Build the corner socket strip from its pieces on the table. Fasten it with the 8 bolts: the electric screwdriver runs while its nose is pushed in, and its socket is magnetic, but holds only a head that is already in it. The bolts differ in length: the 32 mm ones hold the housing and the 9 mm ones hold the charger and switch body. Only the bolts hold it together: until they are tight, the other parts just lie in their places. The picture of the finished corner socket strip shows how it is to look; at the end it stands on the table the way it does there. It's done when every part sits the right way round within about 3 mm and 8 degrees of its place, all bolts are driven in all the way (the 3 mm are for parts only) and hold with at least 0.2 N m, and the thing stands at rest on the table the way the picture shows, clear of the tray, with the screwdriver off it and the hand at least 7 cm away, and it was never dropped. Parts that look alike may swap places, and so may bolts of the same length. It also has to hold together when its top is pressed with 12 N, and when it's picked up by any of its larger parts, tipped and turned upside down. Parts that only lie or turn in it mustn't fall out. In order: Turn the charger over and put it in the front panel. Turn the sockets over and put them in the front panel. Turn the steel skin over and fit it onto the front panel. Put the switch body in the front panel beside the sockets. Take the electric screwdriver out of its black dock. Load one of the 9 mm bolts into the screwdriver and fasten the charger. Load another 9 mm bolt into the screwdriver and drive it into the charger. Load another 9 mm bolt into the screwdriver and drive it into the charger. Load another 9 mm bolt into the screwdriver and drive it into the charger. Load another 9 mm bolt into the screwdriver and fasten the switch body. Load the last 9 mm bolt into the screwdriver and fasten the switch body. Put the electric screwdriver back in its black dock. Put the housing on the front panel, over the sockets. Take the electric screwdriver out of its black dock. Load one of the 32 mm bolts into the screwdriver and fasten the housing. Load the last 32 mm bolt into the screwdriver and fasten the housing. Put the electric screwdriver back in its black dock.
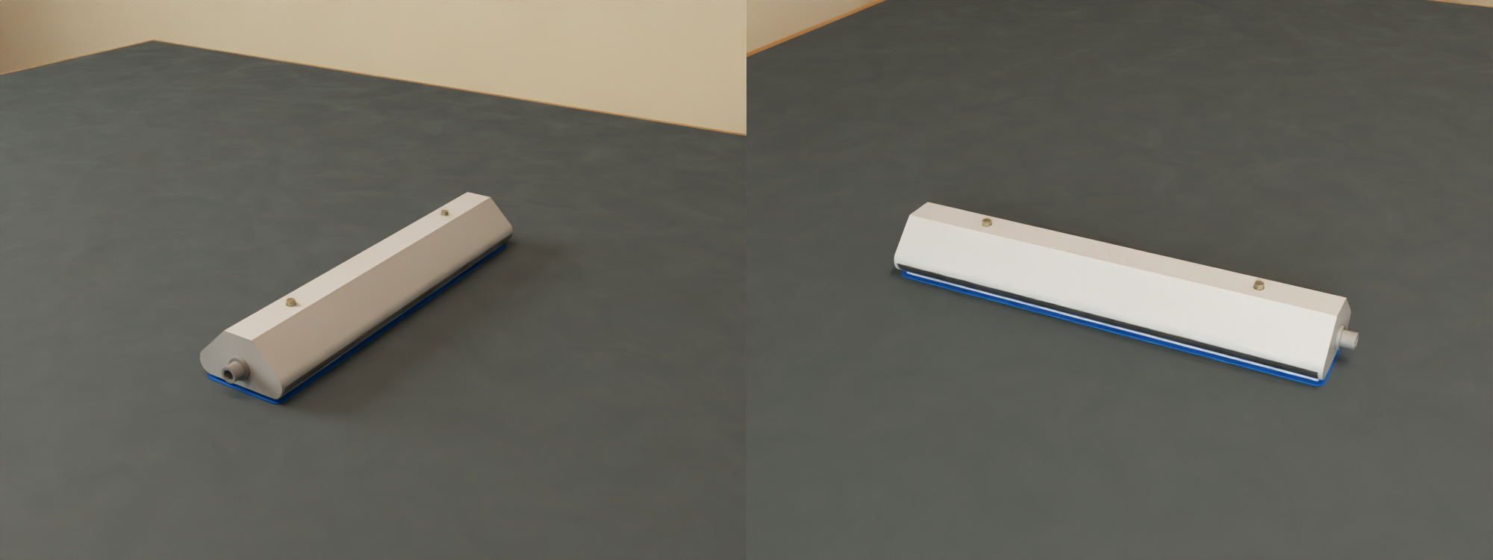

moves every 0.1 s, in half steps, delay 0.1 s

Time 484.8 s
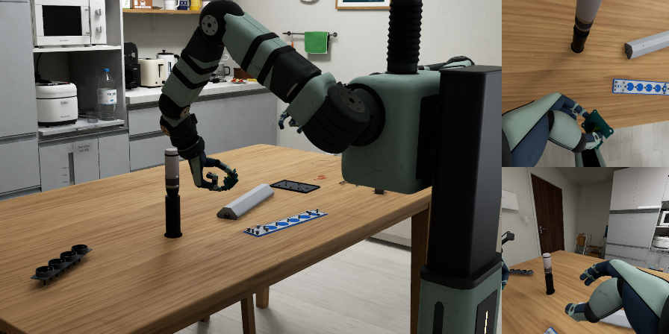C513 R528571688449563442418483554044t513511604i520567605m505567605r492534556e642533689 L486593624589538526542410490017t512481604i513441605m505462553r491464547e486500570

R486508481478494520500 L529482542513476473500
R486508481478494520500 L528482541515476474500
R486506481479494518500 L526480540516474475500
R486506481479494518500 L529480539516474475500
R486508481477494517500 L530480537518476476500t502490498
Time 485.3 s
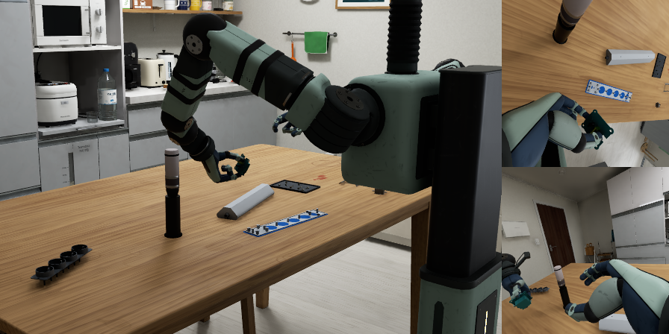C513 R524572682444539427418480553044t513511604i520567605m505567605r492534556e636535692 L494587638586509551519403486017t512481604i513441605m505462553r491464547e479507564

R487508479477494517500 L530480540518476476500
R486506481477494517500 L530480540519476479500
R486506481477494517500 L531480543521476480500t501490498
R483506477481496514500 L530482540521476480500
R479504472487498511500 L528482536520478481500t500490498
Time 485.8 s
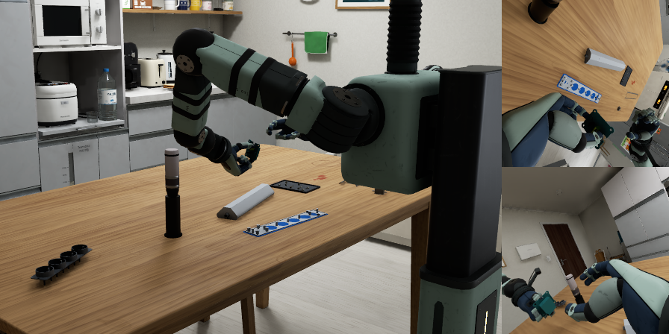C513 R520574677444514418418478553044t513511604i520567605m505567605r492534556e626540695 L502581650572482568503404471017t513481604i513441605m505462553r491464547e475514562

R480502470493498505500 L523484529517482486500
R483502472 L519488520512486491500
R488500480 L513494510508492493500
hold
hold
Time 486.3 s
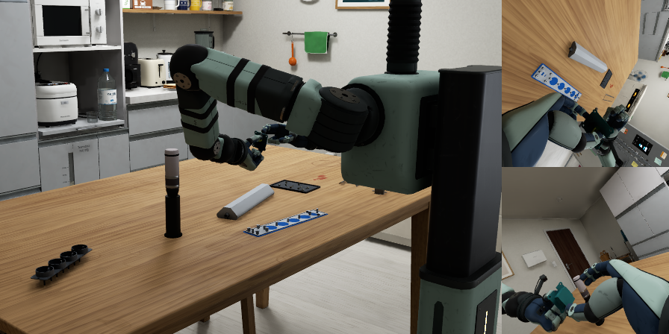C513 R515575671445506417418478553044t513511604i520567605m505567605r492534556e619543697 L507578658558465574497409459017t513481604i513441605m505462553r491464547e473521565

hold
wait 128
Li501508499
hold
Lt500490498
Li501510498
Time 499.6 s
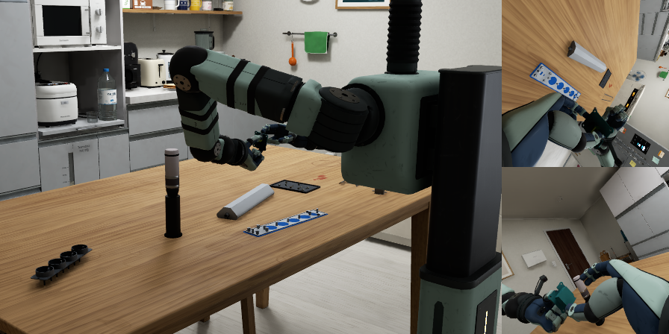C513 R515575671445506417418478553044t513511604i520567605m505567605r492534556e618543697 L507578658558464573497409458017t513480604i512441605m505462553r491464547e473522565

hold
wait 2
Li502510498
hold
R500498496
R492498486
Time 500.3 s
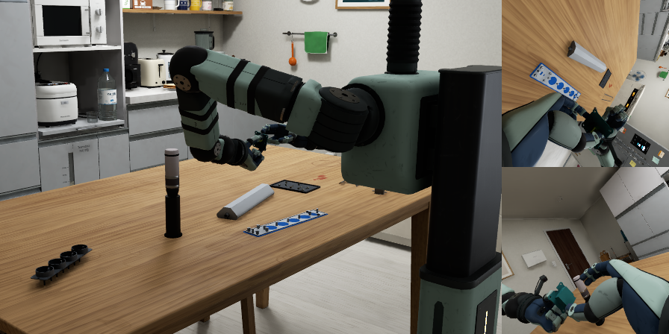C513 R515575671445506417418478553044t513511604i520567605m505567605r492534556e618543697 L507578658558464573497409458017t512480604i513441605m505462553r491464547e473522565

R481498476503500499500
R476500468504502497500 Lt501491498
R476500468
R481500469
R484500471
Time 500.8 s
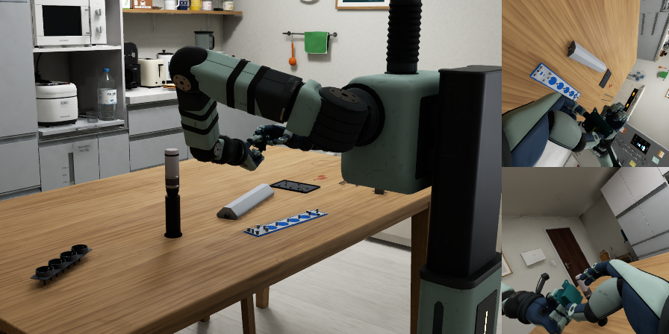C513 R510575666444508417418478553044t513511604i520567605m505567605r492534556e614542697 L507578658558464573497409458017t512480604i513441606m505462553r491464547e473522565

R490500481
hold
hold
hold
Lt502491498
Rt500502500i500498500m500499500
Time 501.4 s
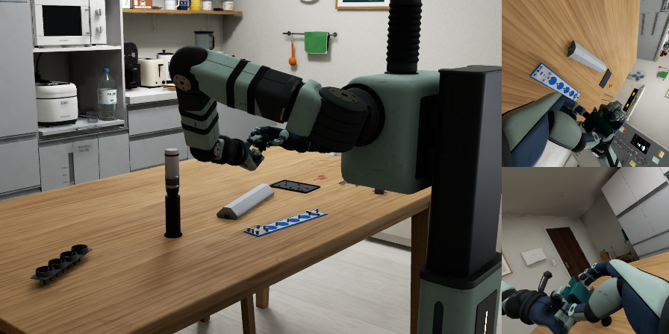C513 R508575662444508417418479553044t513511604i520567605m505567605r492534556e611543697 L507578658558464573497409458017t512480604i513441606m505462553r491464547e473522565

Rt500506500i500495500m500495500
Rt500509500i500491500m500492500
R501498498t500511500i500490500m500490500
Rt500511500i500489500m500489500
Rt500501500i500498500m500499500r500500499
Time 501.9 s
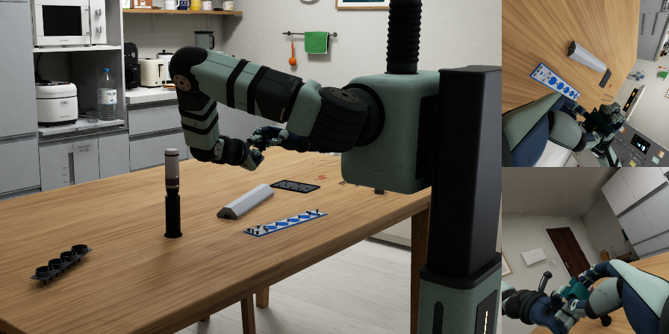C513 R508575662444508417418479553028t513519604i520559605m505560605r492534556e611543697 L507578658558464573497409458017t513480604i513441606m505462553r491464547e473522565

Rt500504499i500498499m500500499r500500498 Lt500491498
Rt501509497i499497498m500499498r500500497
Rm500497499
Rt501510497i499494499m500495499r500500498
Rr500500498
Rr500500498
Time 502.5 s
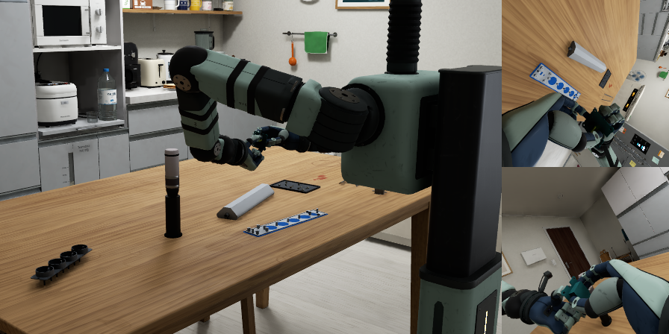C513 R508575662444508417418479553021t513523604i520556605m505556604r492534553e611543697 L506578658558464574497409458017t514480604i513441606m505462553r491464547e473522565

Rr500500498
Rr500500498
Rr500500498
Rr500500498
Rt500510498r500501498 Lt500493499i501507499
Lt500498500i500502500
Rr500501499 Lt500501500i500499500
Rr500501499
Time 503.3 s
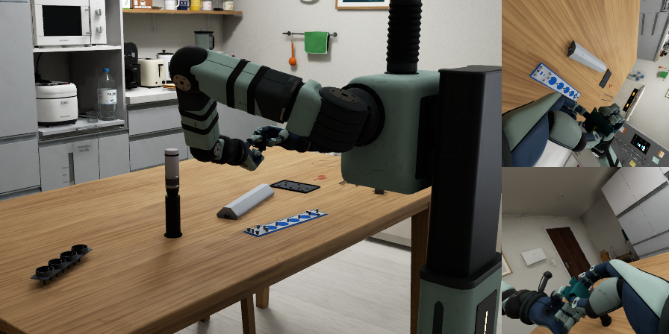C513 R508575662444508417418479553021t513522604i520555605m505555604r492535548e611543697 L507578658558464573497409458017t514481604i513440606m505462553r491464547e473522565

Lt500501500i500499500
Rr500501499 Lt500501500
Lt500503500i500497500
Lt500504500i500496500
hold
Rt501510498 Lm500501504r500501504
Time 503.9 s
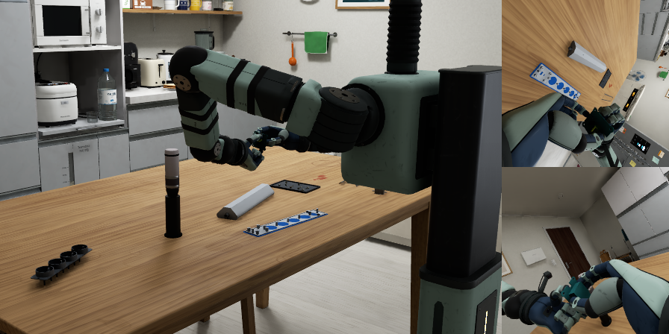C513 R508575662444508417418479553021t512522604i520555605m505556604r492536547e611543697 L507578658558464573497409458023t513485604i513436606m505462553r491464547e473522565

Lm500502506
Lt500501500m500501507r500501504
Lt499501500m500500505r500501505
Lt499505500i500496499m500499504
Lt499505500i499495499r500501503
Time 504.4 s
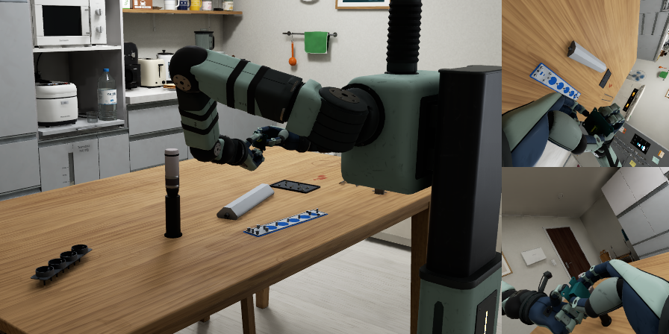C513 R508575662444508417418479553021t512522604i520555605m505556605r492536547e611543697 L507578658558464573497409458025t513486604i513435606m505464560r491466553e473522565

Li500496500r500500502
hold
hold
Lt500501500
hold
Rt502510498
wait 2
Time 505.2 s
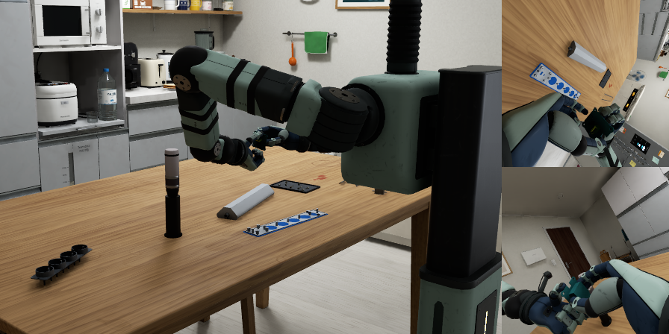C513 R508575662444508417418479553021t513522604i520556605m505556605r492536547e611543697 L507578658558464573497409458033t512491604i513430606m505463562r491466556e473522565

hold
hold
Rt501510497
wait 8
Rt500509498
hold
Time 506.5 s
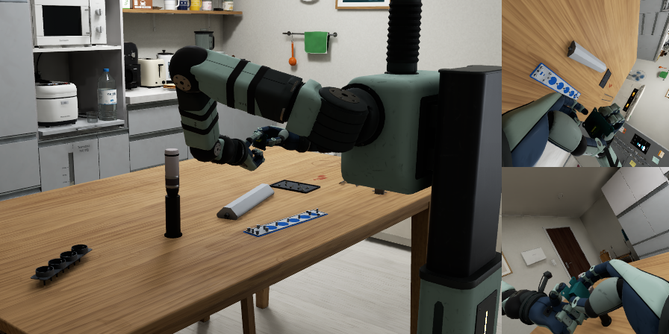C513 R508575662444508417418479553021t513522604i520556605m505556605r492536547e611543697 L507578658558464573497409458033t512491604i513430606m505463562r491466556e473522565

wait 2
Ri500495499
hold
Rt501510498
hold
R501500498501500498500 L497498494499500502500
